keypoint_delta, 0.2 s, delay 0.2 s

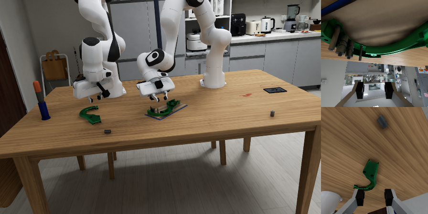R -343 371 1047, -16 98 14, -69 0 -73, 35. L -24 429 1144, 35 67 -65, 88 1 48, 35. Camera 519, -3 38 92, 100 7 0

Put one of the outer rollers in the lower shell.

R543525466446486521464486507 L582482456500535563516535541
